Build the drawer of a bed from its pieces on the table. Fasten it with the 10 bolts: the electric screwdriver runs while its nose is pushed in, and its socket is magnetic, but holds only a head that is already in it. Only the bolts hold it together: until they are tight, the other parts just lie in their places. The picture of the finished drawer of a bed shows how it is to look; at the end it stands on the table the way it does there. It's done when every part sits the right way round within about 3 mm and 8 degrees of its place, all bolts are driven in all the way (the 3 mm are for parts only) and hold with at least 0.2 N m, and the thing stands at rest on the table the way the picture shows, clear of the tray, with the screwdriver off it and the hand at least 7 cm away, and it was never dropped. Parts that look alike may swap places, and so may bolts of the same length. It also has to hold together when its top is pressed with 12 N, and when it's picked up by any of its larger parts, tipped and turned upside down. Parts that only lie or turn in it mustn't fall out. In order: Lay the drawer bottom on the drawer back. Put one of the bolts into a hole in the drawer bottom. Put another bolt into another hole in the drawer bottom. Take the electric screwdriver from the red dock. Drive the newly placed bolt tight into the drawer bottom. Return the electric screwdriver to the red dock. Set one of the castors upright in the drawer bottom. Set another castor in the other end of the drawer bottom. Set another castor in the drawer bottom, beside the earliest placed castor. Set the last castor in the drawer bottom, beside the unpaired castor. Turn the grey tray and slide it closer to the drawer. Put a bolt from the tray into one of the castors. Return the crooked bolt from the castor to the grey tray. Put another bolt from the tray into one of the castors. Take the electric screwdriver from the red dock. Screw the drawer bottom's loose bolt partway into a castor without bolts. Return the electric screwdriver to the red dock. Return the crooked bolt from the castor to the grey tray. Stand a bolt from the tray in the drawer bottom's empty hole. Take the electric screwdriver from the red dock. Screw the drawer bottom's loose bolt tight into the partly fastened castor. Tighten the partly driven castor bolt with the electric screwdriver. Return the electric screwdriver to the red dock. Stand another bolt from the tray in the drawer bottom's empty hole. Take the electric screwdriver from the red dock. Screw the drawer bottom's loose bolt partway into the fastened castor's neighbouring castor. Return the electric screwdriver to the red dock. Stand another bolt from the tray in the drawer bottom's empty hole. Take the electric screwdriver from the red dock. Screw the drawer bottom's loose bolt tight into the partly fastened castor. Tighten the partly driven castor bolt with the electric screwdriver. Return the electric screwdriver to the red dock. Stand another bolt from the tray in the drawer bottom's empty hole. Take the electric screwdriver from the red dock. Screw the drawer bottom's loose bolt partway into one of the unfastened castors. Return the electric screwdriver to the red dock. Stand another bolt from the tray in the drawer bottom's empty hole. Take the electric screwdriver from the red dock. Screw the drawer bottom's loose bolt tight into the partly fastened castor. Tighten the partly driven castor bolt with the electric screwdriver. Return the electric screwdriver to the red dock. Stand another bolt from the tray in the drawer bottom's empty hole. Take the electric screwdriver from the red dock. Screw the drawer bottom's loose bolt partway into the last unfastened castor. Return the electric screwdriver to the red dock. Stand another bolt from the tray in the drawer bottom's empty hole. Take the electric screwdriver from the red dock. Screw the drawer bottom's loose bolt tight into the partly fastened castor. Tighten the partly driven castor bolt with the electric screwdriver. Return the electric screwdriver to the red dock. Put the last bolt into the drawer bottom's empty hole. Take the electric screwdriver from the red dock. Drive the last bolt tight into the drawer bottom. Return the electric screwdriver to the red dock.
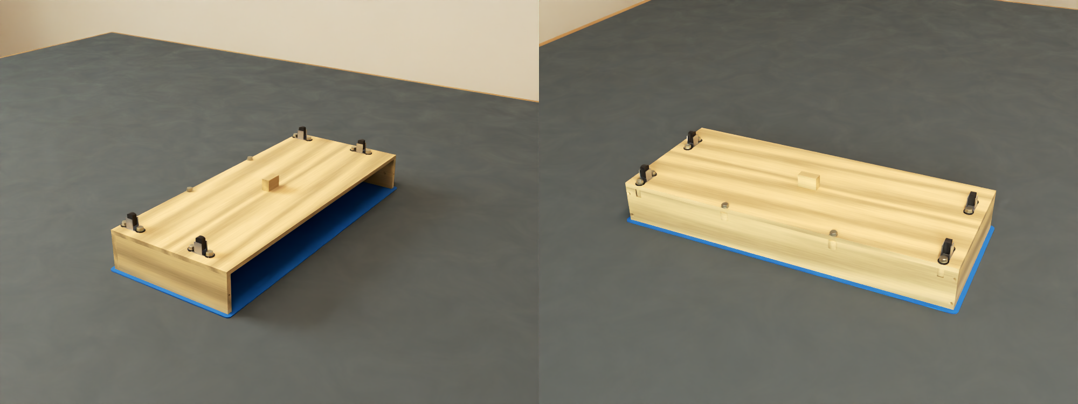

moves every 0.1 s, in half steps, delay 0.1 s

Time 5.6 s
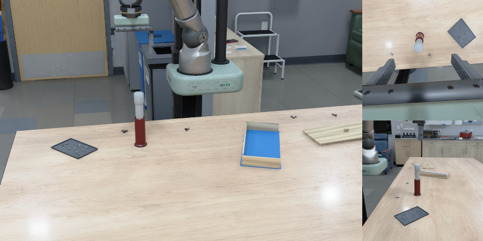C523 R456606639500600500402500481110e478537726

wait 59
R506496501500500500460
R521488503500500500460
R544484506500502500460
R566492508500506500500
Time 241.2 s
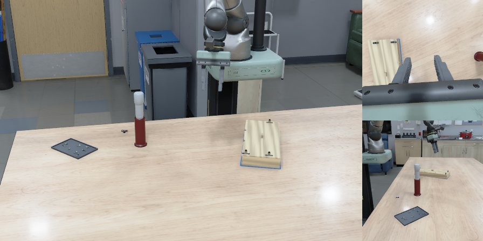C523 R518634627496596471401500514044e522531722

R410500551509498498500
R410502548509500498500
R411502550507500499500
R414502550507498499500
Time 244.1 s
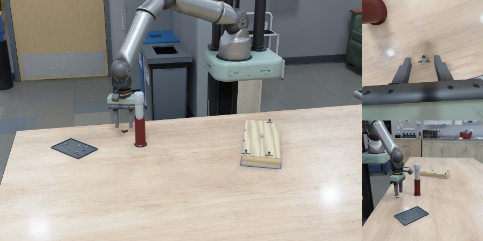C523 R441688671500600500400500508044e480571728

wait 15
R500504500500500500476
R497514500500502500500
R496524501
R497524503
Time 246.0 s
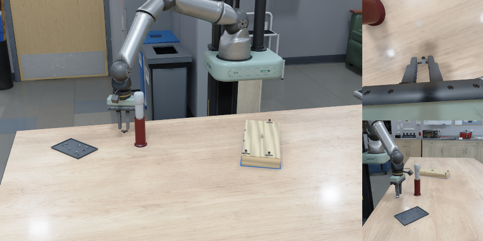C523 R441690671500600500400500509020e480573728

R500520503
R500514503
R500510503
hold
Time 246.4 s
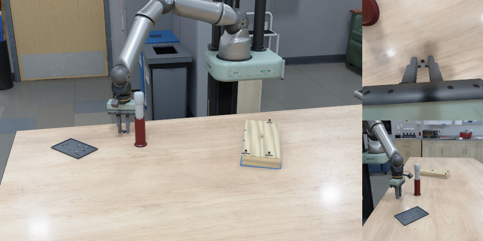C523 R441694671500600500400500508020e479575727

hold
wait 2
R500500500500502500480
hold
R500500500500500500500
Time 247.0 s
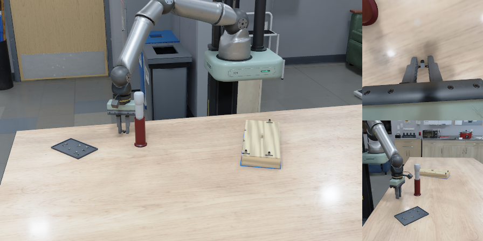C523 R441694672500600500400500509006e479575727

hold
hold
hold
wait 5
R505494503500496500500
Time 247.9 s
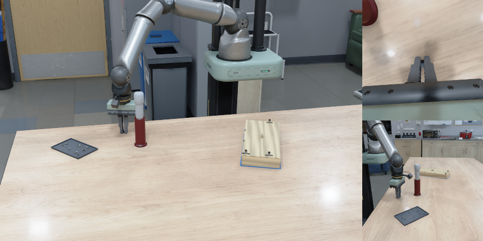C523 R441694672500600500400500509006e479575727

R513488510500490500500
R517488514500480500500
R520494518500474500500
R522498521500470500500
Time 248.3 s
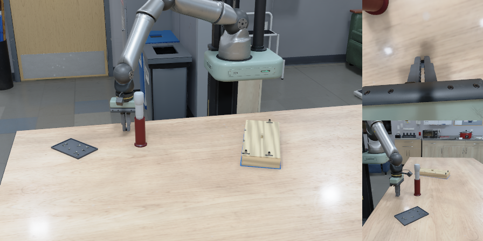C523 R444692674500600500400500495006e479571730

R523498522500468500500
R523500522500468500500e494486521
R524500519500468500500
R521500519502470499500
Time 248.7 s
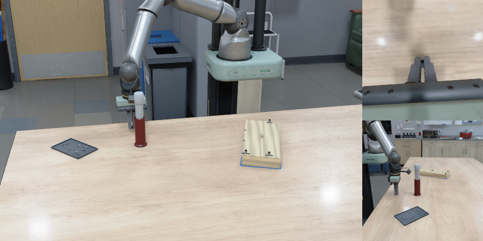C523 R449692679500600500403500474006e479568733

R521500516502472499500
R518500516500474500500
R516500516500476500500
R517500514500478500500
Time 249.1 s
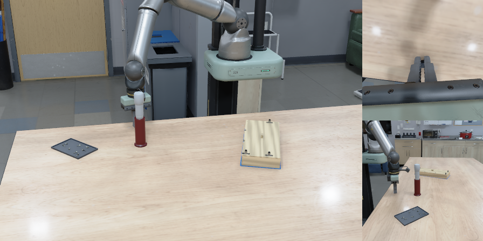C523 R453692682500600500411500454006e479565736

R516502513500480500500
R515502511499482498500
R510502510499484498500
R508502509500486500500
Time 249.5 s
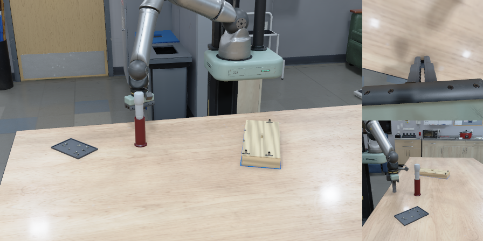C523 R456692685501600500420500440006e478563739

R508502509500488500500
R509504508500492500500
R509506511500494500500
R505508506
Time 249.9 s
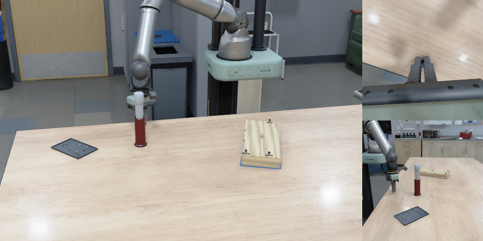C523 R458693687501600500424500434006e478563739

R503508503
R500506500
hold
hold
hold
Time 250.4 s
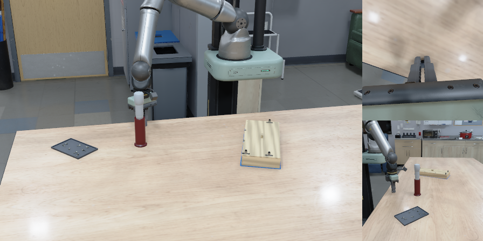C523 R458694688501600500425500434006e478563739

hold
R500502500500500500515
R500502500500500500514
hold
hold
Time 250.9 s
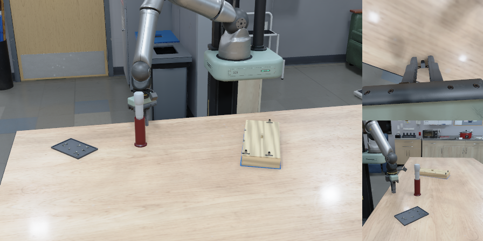C523 R458694688501600500425500434020e478563739

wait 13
R500496500501500502500
R500484500504500505500
R500480500509500508524
R500486500516500513500
R500492500521500516500e534490446
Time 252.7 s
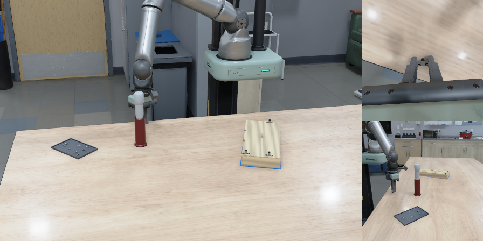C523 R458691688496600505424500434044e483560734

R499490498524500519500
R498490501526500522500
R500492500526500522500
R500492500526500522500
